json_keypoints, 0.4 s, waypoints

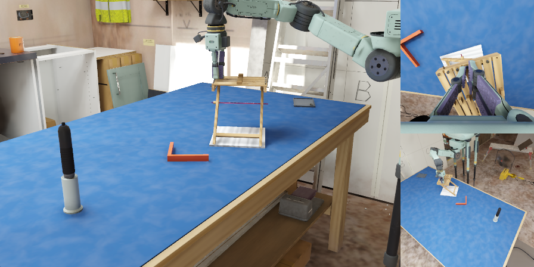R 753 233 227, -2 -1 -100, 19 -98 1, 5. Base. Camera -122 1554 529, 56 -77 -32, -81 -58 -1
{"arm": {"points": [755.4, 234.3, 347.3, 750.9, 245.3, 227.2, 755.7, 221.0, 227.4]}, "base": [0.0, 0.0, 0.000]}

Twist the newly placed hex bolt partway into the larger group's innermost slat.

{"arm": {"points": [754.1, 234.6, 347.0, 748.2, 253.1, 226.9, 755.9, 214.0, 227.1]}, "base": [0.1, 0.1, 0.000]}
